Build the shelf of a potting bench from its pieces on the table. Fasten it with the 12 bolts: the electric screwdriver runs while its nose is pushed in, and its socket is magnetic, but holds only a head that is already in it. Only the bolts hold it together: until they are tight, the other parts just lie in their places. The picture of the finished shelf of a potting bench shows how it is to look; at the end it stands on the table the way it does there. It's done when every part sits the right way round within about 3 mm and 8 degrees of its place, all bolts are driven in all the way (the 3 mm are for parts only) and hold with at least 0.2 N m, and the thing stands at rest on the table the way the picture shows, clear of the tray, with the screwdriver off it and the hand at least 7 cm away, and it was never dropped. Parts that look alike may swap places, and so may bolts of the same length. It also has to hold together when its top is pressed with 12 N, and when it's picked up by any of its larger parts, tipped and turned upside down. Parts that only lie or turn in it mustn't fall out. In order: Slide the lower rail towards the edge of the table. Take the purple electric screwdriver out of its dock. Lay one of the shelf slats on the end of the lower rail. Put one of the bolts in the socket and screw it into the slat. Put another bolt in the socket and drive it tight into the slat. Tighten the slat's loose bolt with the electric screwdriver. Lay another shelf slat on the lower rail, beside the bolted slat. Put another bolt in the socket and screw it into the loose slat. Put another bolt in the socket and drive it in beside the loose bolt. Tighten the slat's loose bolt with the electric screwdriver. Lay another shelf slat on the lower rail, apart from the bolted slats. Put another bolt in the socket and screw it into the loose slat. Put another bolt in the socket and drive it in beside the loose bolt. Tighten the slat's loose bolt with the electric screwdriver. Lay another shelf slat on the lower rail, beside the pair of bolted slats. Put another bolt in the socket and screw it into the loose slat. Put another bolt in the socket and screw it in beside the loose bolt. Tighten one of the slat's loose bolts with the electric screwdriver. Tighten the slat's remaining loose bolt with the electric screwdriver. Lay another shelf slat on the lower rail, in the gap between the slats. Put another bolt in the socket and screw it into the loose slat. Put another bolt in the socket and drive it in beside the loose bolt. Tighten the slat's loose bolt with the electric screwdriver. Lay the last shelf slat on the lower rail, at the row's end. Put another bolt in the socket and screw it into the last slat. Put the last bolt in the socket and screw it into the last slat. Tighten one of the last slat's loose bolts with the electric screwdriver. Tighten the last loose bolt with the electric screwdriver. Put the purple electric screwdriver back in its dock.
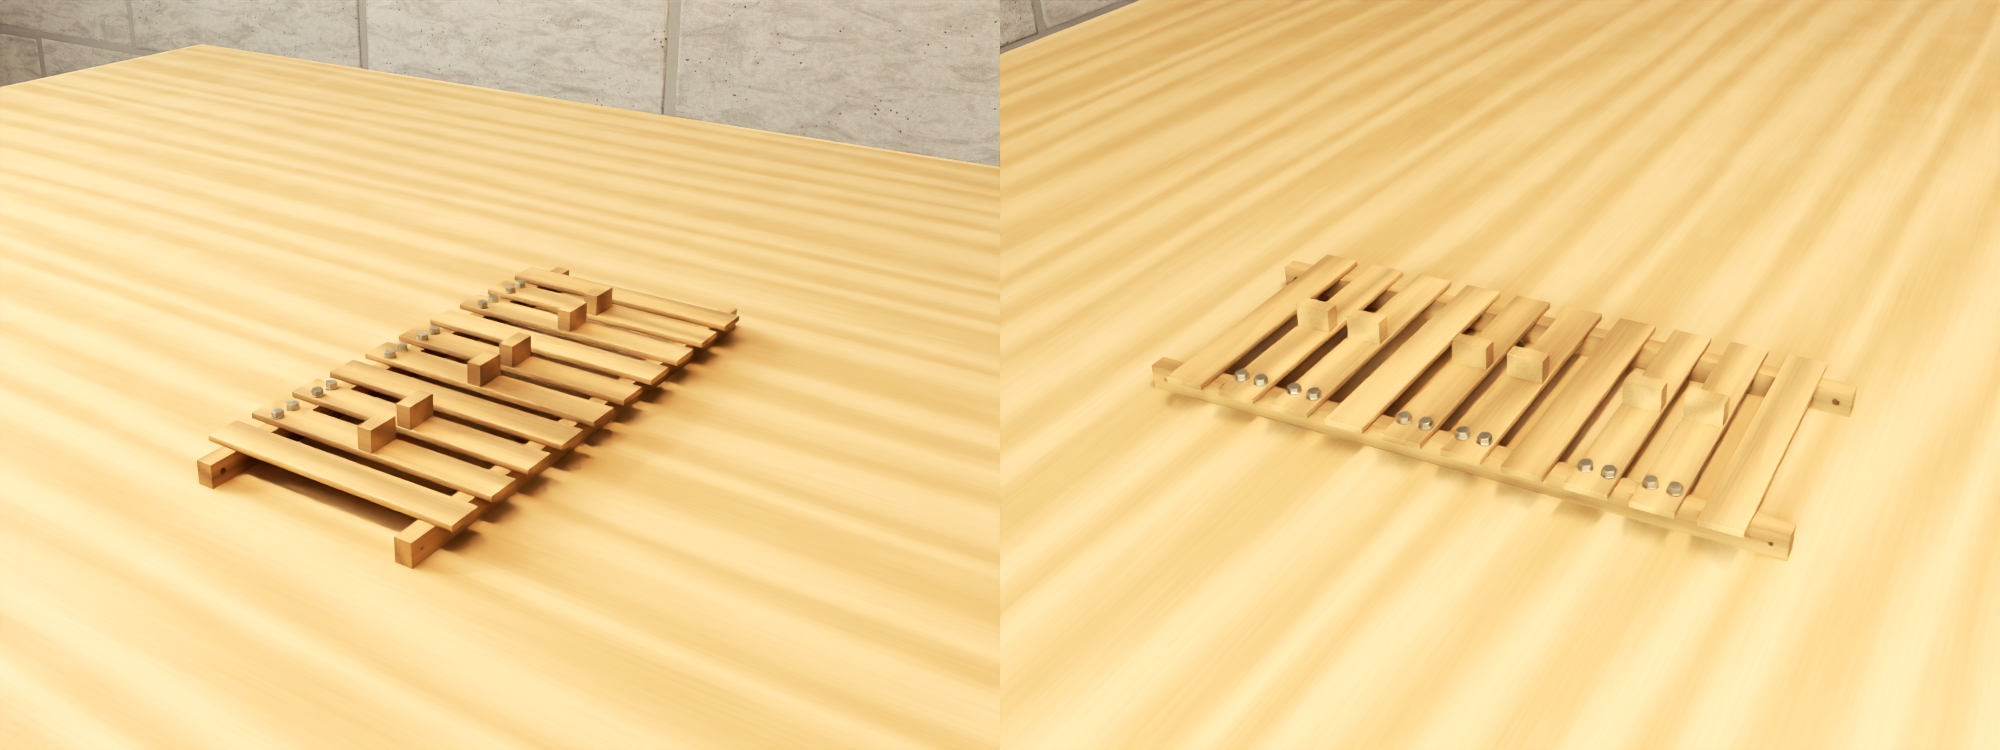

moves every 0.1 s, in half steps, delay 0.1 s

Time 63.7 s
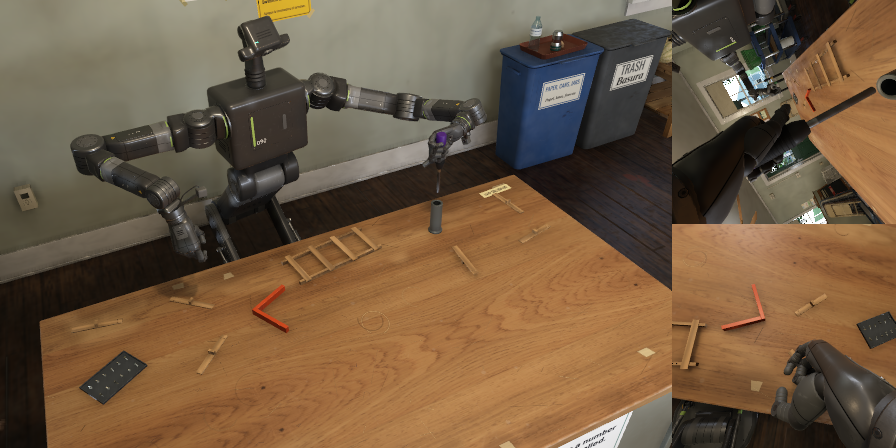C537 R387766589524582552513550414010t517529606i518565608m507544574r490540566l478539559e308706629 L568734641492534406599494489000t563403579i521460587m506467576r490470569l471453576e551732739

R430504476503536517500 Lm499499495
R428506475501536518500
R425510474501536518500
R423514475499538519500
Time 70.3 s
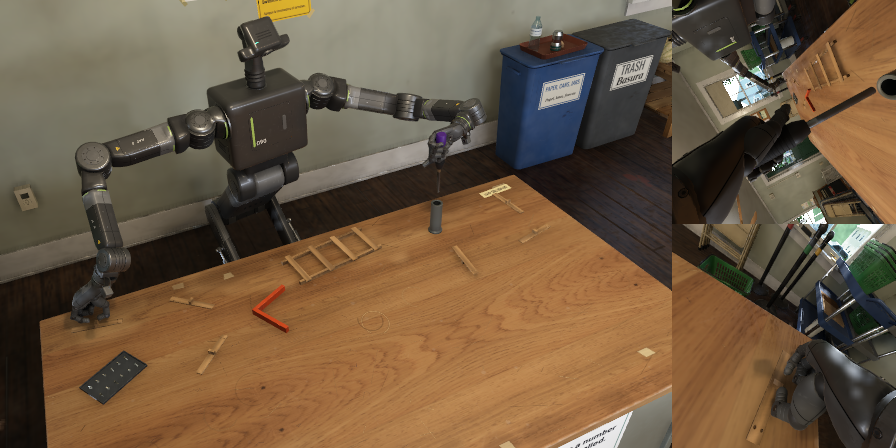C537 R308803555500600500403500476010t517529606i518565608m507544574r490540566l478539559e312709623 L568734641492534407599494489000t563403579i521460587m505468576r490470569l471453576e551732739

R502516496
R502508499
hold
hold
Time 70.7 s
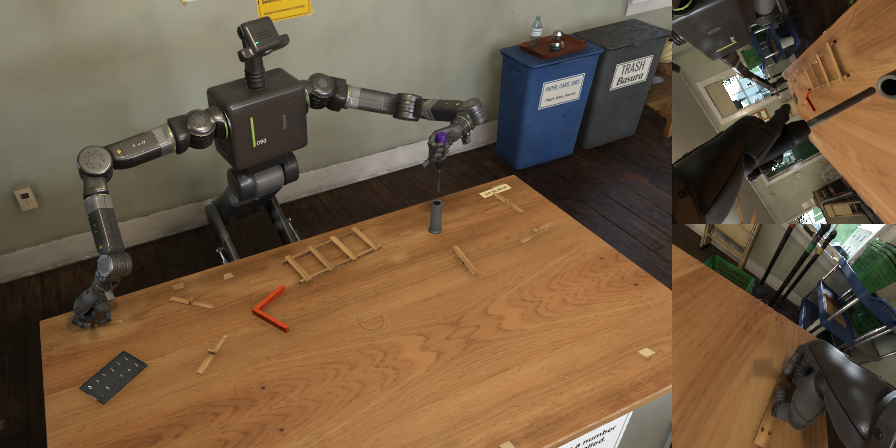C537 R308806554500600500403500476010t517529606i518565608m507544574r490540566l478539559e314711621 L568734641492534407599494489000t563403579i521460587m505468576r490470569l471453576e551732739

R500498500t500502500i500498500
Rt500505500i500495500
hold
Ri500495500
Ri500495500
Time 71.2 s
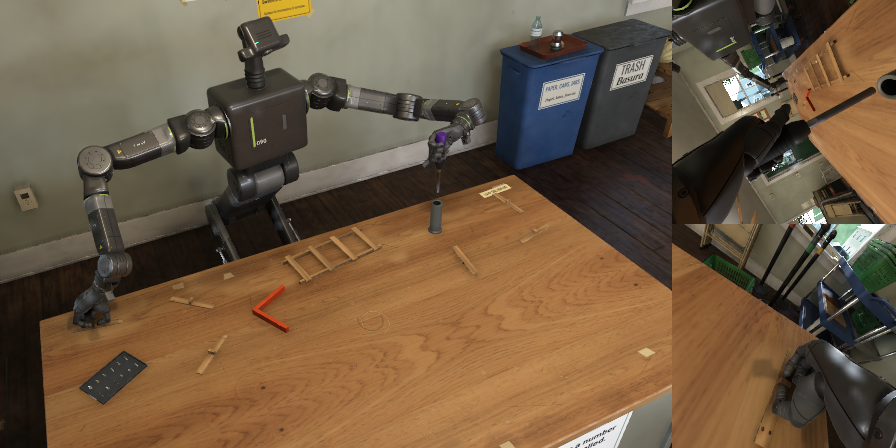C537 R308806554500600500403500476005t517533606i518561608m507544574r490540566l478539559e314711621 L568734641492534407599494489000t563403579i521460587m505468576r490470569l471453576e551732739

Rt500501500
Rt500502500i500497500
Rt500503500i500499500
Rt500502500
Rt501500499i501497499m500500499r500500499l501500499
